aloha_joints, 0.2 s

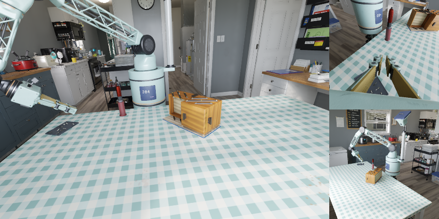R joints 49 59 89 8 81 9, 468 -430 118, -38 66 -64, 88 47 -4, 14. Torso joints 155. Base. Camera 1326 29 430, -92 7 -39, 10 99 -6
[0.857, 1.038, 1.558, 0.142, 1.408, 0.158, 0.08, 0.155, 0.000, 0.000, 0.000]

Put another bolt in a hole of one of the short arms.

[0.886, 1.144, 1.378, 0.105, 1.572, 0.122, 0.08, 0.155, 0.000, 0.000, 0.000]
